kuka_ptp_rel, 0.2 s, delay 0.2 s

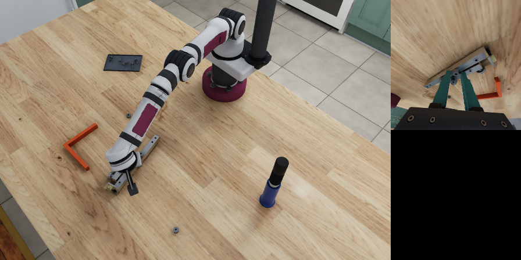R joints -15 75 38 -50 105 106, 494 60 43, -22 -37 -90, 87 -50 0, 24. Camera 710 585 940, -41 -43 -80, -72 69 0

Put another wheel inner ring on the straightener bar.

PTP_REL {A1 -0.65, A2 -1.51, A3 -0.20, A4 1.03, A5 0.71, A6 0.74}
